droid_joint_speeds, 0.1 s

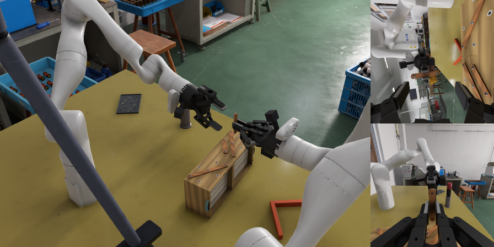R joints -15 52 -21 122 -86 73 -8, 422 -21 245, 0 100 -1, 100 0 1, 12. L joints -42 59 -57 121 -59 39 60, 422 61 240, -1 -98 -21, 6 21 -98, 85. Camera -348 -544 945, 57 56 -60, 68 -73 -4

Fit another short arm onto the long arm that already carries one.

[0.00, -0.01, 0.00, 0.02, -0.01, 0.00, 0.01, 0.91, -0.06, 0.54, -0.10, 0.04, -0.21, -0.02, 0.35, 0.00]
